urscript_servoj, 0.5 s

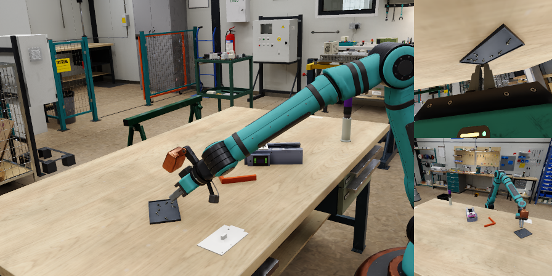R joints -32 15 105 -59 30 79, 815 366 812, 74 -2 -67, 3 100 1, 6. Base. Camera 182 1325 1361, 45 -84 -30, -89 -45 -5
servoj([-0.5639, 0.2620, 1.8365, -1.0226, 0.5160, 1.3747])
rq_move(241)
set_base([0.000, 0.000, 0.0000])

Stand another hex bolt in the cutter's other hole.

servoj([-0.4505, 0.2301, 1.7740, -0.7223, 0.8730, 1.3354])
rq_move(255)
set_base([0.000, 0.000, 0.0002])
